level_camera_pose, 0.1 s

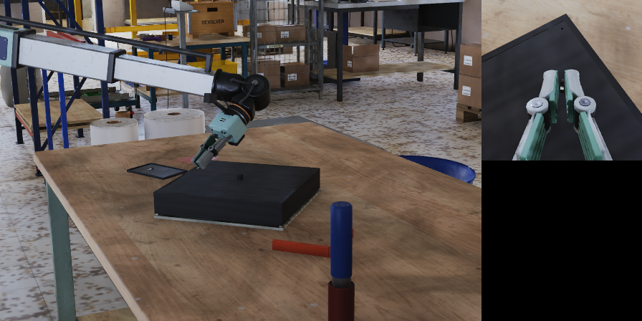R -107 469 1849, -60 62 -50, -64 0 77, 6. Base. Camera 583, -1 25 97, 100 2 0
R473617712440562450436500577006 B500500500

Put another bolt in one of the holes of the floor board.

R479617714448577462440499580000
